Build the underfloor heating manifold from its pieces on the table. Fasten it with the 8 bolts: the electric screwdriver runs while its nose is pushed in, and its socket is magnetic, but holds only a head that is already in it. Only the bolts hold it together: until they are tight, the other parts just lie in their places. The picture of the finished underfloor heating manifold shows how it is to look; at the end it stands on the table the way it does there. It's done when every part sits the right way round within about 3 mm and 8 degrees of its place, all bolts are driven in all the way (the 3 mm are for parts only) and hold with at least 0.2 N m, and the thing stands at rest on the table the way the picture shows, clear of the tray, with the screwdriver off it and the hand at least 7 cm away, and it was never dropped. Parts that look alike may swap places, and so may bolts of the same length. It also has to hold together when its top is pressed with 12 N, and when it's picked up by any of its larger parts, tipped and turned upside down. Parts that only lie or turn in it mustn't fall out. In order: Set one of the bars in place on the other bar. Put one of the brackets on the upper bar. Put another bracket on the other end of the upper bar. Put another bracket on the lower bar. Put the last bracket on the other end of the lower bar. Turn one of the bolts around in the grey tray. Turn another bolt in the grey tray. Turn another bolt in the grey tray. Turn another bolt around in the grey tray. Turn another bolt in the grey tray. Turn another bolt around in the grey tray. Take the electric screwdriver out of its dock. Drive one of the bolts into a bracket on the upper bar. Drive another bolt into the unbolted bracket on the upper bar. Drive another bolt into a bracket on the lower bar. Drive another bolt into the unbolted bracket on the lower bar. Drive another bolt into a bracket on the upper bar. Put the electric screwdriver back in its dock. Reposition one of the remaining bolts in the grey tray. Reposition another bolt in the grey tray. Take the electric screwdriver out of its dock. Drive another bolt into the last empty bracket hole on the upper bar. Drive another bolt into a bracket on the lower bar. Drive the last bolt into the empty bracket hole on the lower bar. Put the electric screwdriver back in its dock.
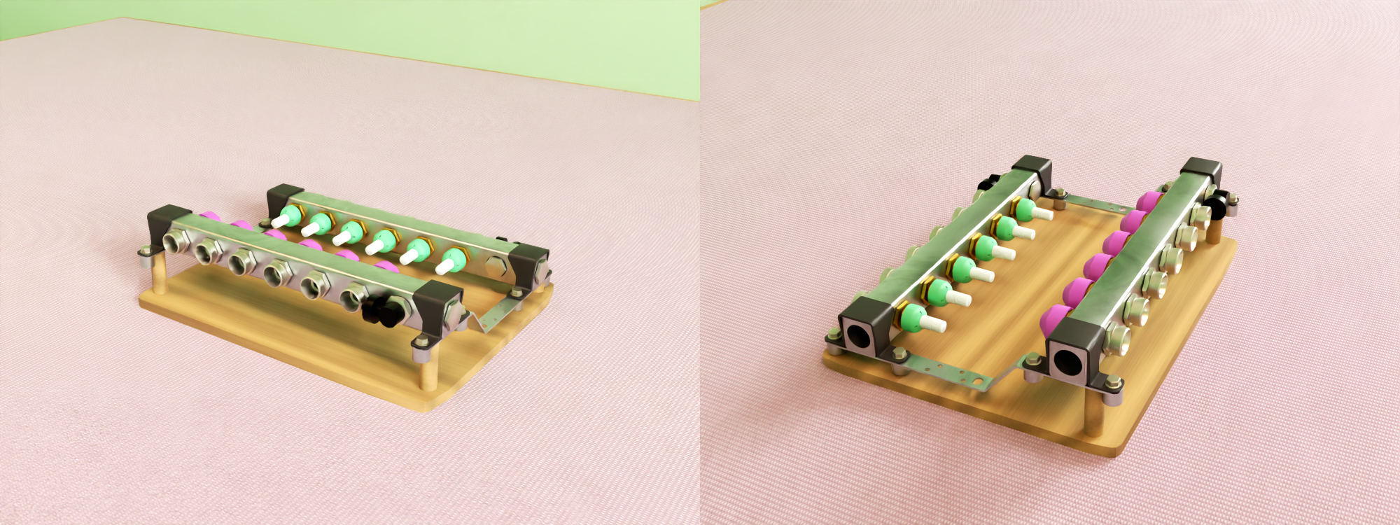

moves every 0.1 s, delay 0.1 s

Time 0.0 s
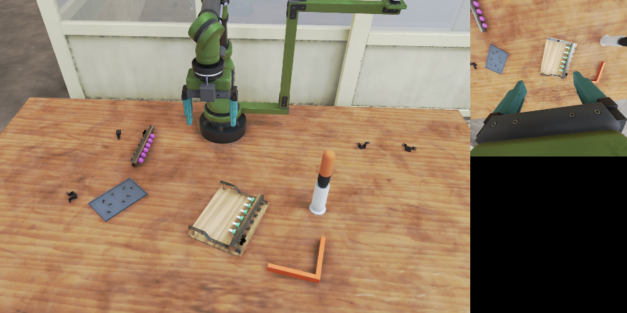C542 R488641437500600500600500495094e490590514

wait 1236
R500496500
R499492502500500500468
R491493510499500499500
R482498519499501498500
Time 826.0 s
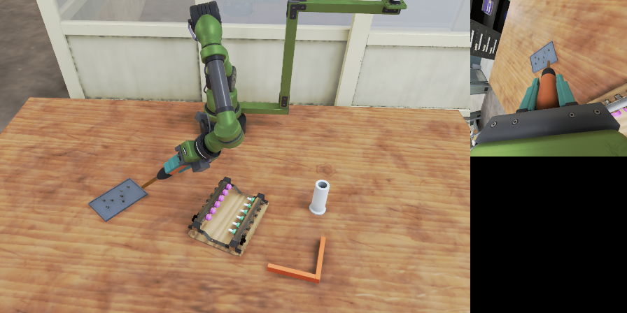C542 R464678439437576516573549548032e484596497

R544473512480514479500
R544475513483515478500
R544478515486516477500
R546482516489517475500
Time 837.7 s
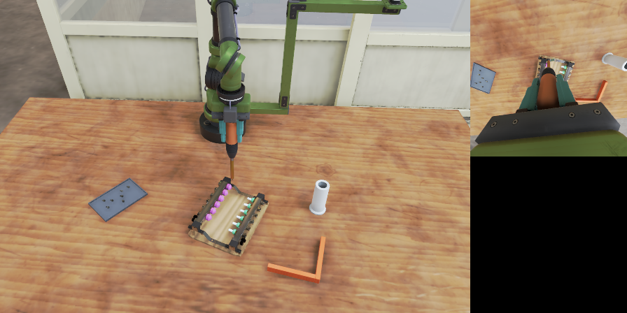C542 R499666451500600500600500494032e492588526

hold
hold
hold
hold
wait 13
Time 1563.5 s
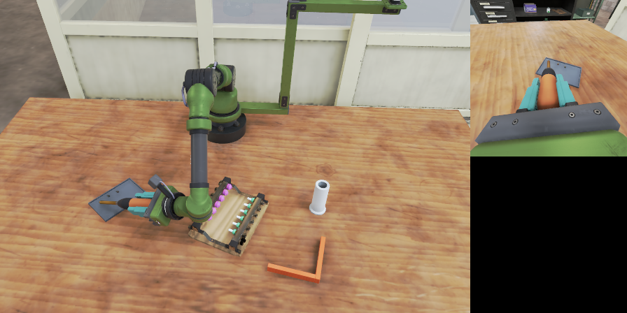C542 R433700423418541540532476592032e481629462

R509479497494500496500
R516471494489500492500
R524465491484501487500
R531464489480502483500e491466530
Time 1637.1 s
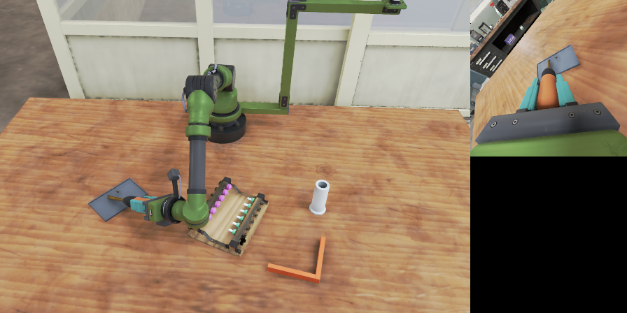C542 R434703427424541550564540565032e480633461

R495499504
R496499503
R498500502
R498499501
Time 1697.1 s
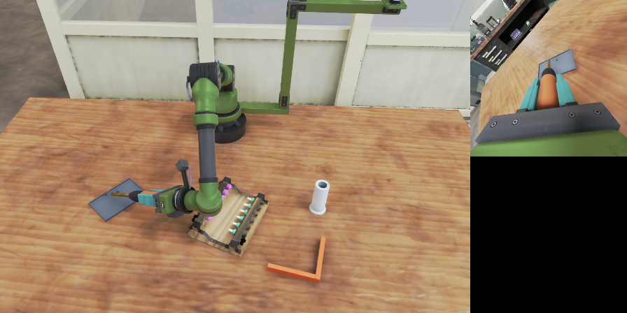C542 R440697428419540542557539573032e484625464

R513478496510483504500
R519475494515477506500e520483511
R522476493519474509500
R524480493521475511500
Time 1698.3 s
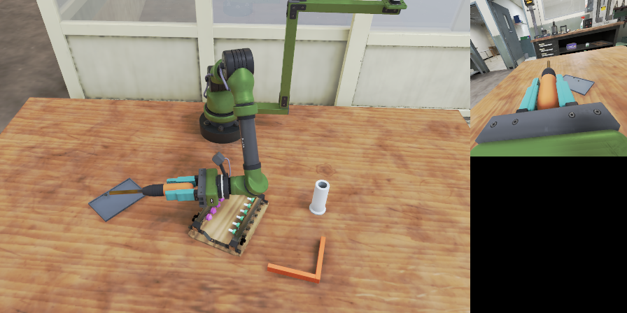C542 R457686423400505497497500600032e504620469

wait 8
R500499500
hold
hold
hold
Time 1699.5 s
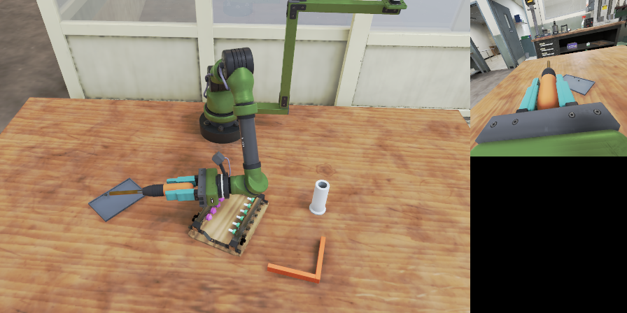C542 R457686423400505496496500600032e503619469

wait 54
R499498500
R498495502500501499500
R494494506499504496500
R487502513499508490500
R480512521499512485500
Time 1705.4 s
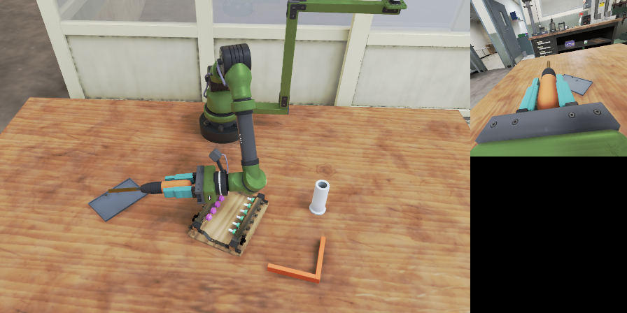C542 R454685426401513502502501600032e500616471

R478521525498515482500e466492504
R479525524497515483500
R483523518498512487500
R489519511499509491500
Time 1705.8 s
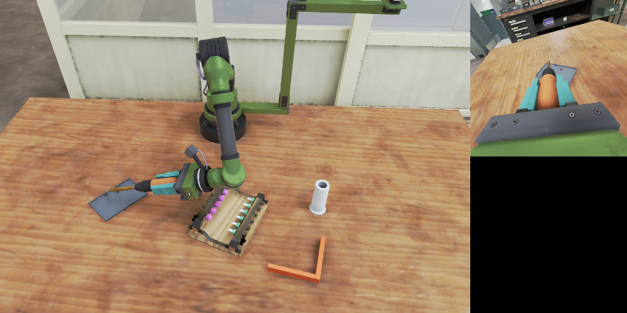C542 R445695435409537521523501597032e487614472

R495514505
R498509502500501499500
R500504501500500500500
R500501500
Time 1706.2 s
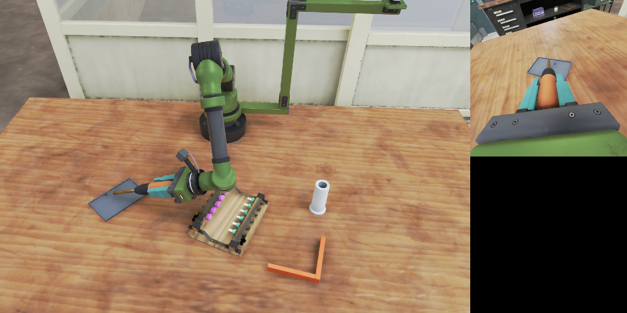C542 R444699437412541524527500596032e485616471

hold
hold
hold
hold
hold
hold
R500499500
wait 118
R500499500499501501500
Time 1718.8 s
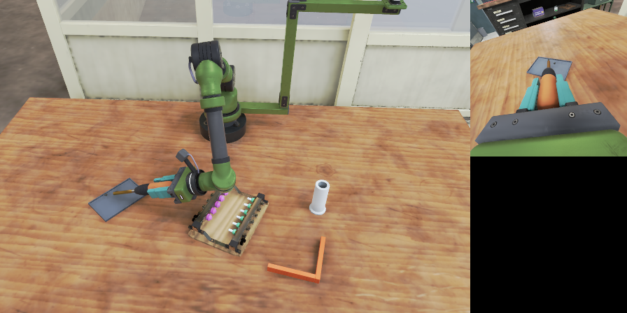C542 R444699437412541524527500596032e485616471

R500499499495503502500
R500500498489506503500
R500500498481509505500
R500500498478511507500
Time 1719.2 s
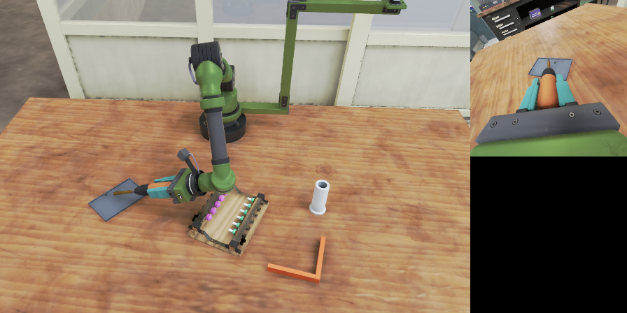C542 R444699436412541525536522591032e484616471

R500499499482509506500
R500499500488506504500
R500499500494503502500
hold
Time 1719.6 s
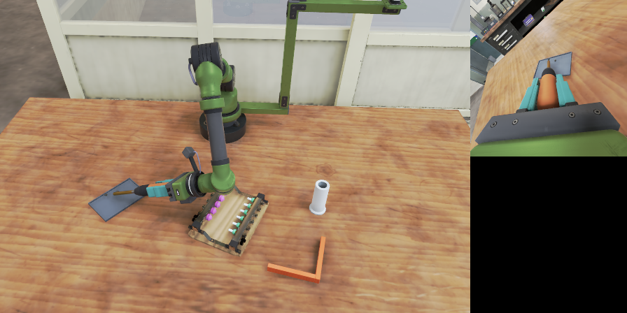C542 R444699436412541526542537583032e484617470

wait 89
R500500500
R498501500
R494503501
R490505503e491503499
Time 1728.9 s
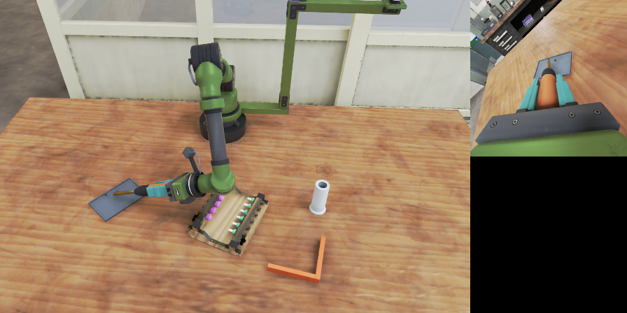C542 R443700436412541526542537583032e484617470

R488506504
R488506504
R491504503
R495501502
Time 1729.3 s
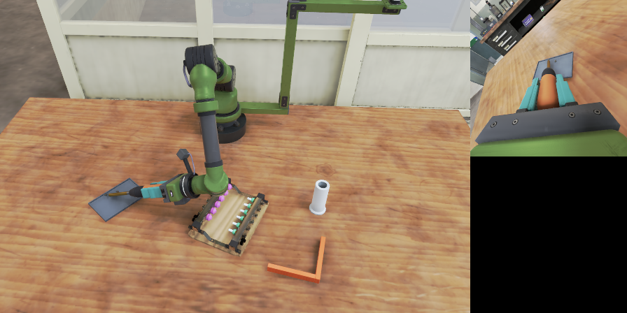C542 R438703438412541526542537583032e480618470

hold
R500499500
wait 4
R499500500
R498500500
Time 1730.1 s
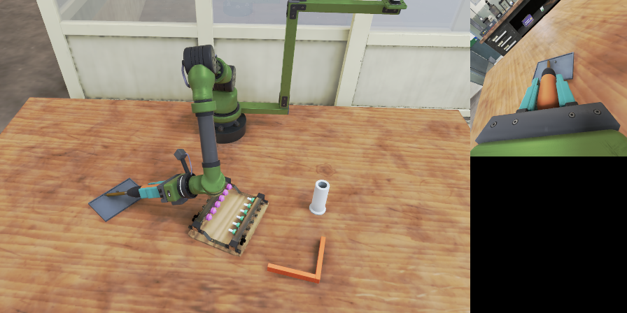C542 R437703438412541526542537583032e480618470

R497500501
R497499501
R497499501
hold
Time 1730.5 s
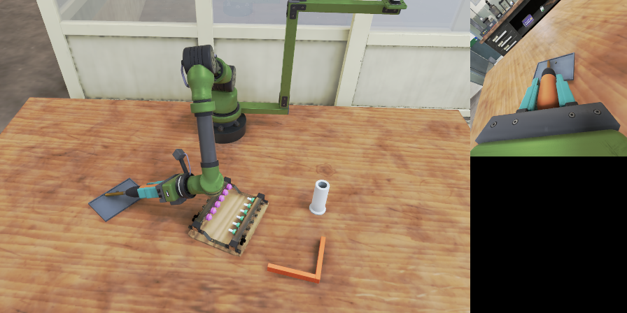C542 R436703438412541526542537583032e480618470

R499499501
hold
R501499499
R505498498
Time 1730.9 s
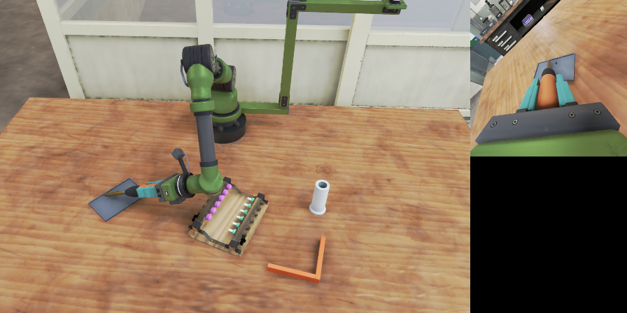C542 R436703438412541526542537583032e480618470

R510495497
R514493496
R514493496
R511495497
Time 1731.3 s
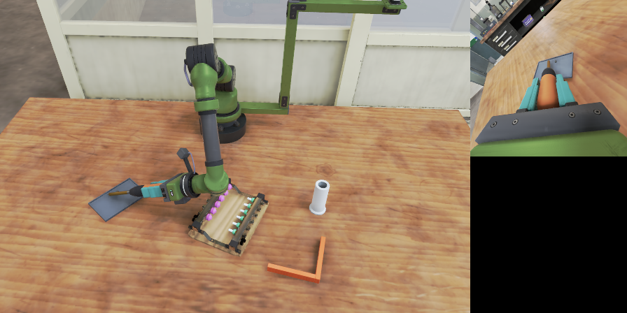C542 R441700437412541526542537583032e482617470

R506497499
hold
R501499500
hold
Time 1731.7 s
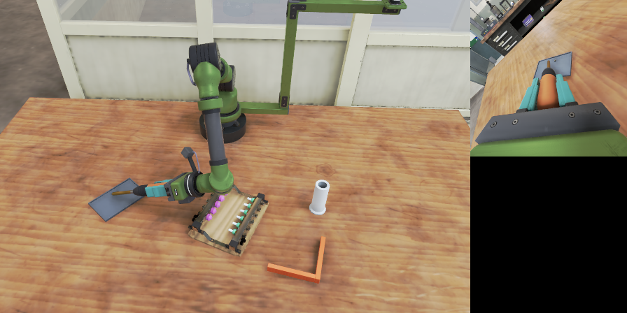C542 R443700436412541526542537583032e483617470

hold
hold
hold
hold
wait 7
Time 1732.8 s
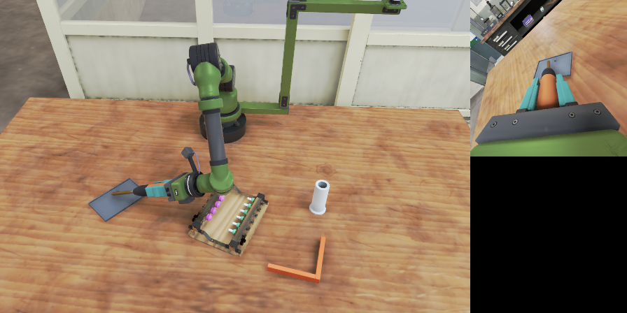C542 R443700436412541526542537583032e483617470

hold
hold
hold
hold
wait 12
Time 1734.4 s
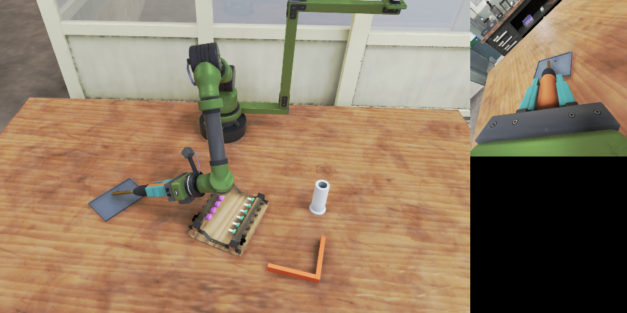C542 R443700436412541526542537583032e483617470

hold
hold
hold
hold
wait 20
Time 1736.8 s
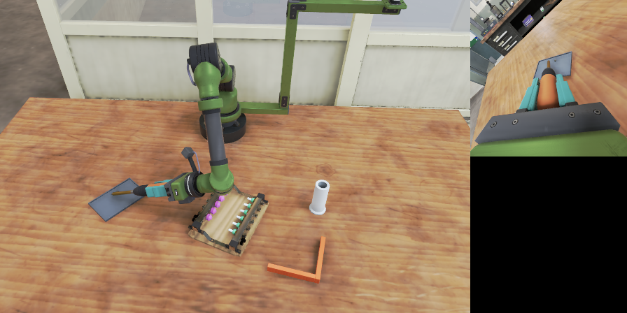C542 R443700436412541526542537583032e483617470

hold
hold
hold
hold
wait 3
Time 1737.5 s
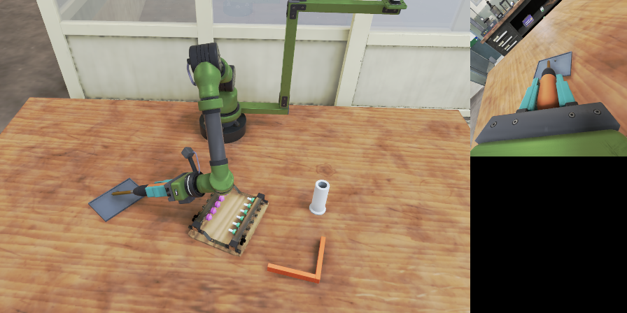C542 R443700436412541526542537583032e483617470

hold
hold
hold
hold
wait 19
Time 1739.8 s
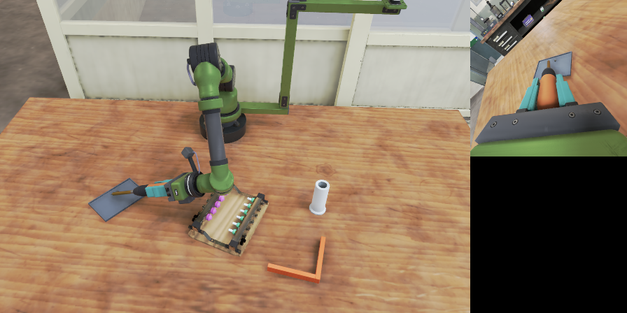C542 R443700436412541526542537583032e483617470

hold
hold
hold
hold
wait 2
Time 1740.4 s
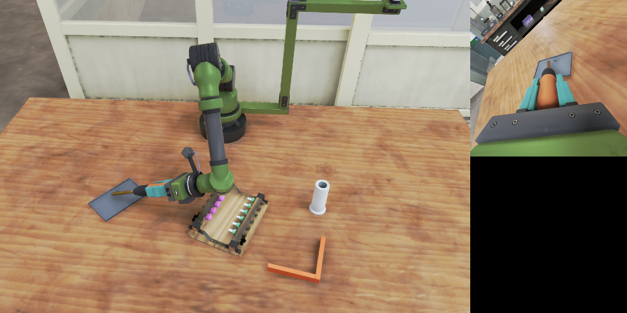C542 R443700436412541526542537583032e483617470

hold
hold
hold
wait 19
R500497500
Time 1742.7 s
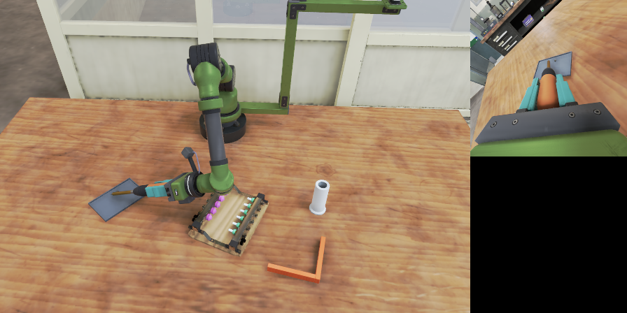C542 R443700436412541526542537583032e483617470

R500492500
R502485498498500499500
R508475494495500497500
R514468489491500494500
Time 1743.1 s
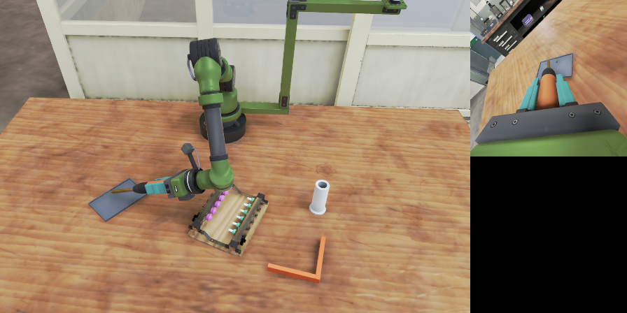C542 R444694435413544525543539582032e484613474

R520465484487501490500
R525465480484502487500
R531467477482503484500e496482523
R534470476482504482500
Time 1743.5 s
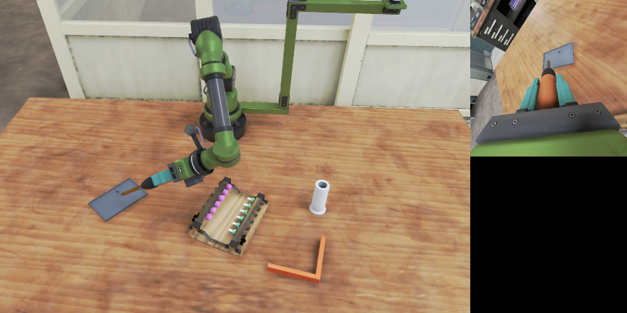C542 R455679427425564515553547571032e484604484

R535472476483505481500
R537475475484507479500
R538478473486508477500
R540481472488510476500
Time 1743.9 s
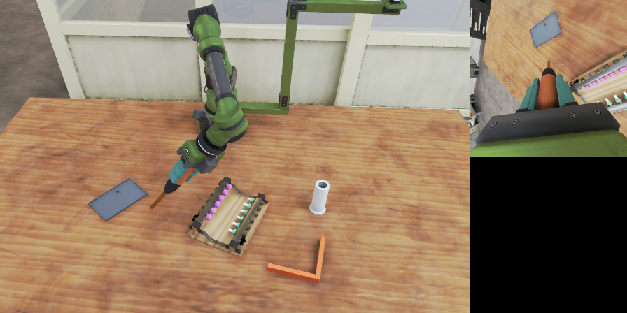C542 R471668416450587503574541554032e482601488

R541483471490511475500
R541488472493512475500
R540496474497512476500
R536506479499510479500
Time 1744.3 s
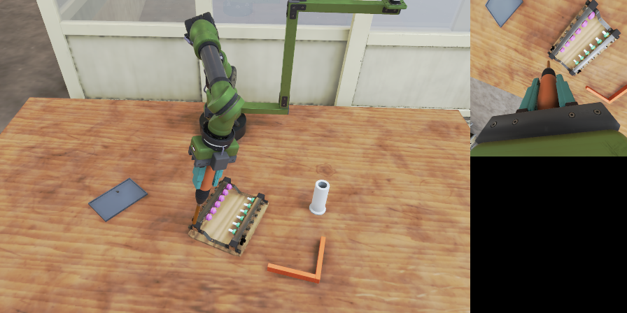C542 R488663405485599499592514536032e481606481

R525515487500507486500
R514518493500504492500e492510491
R506515497501502496500
R501509499
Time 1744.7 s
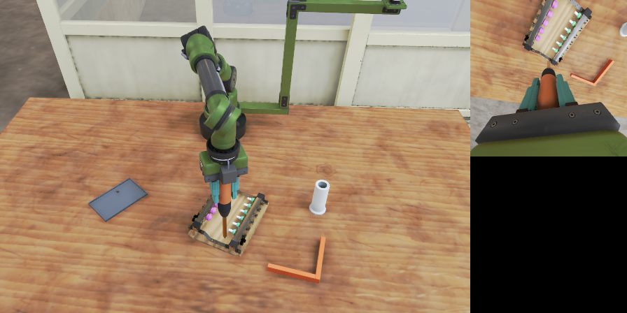C542 R496670401500600500596500529032e479611476

R500504500
R500501500
hold
hold
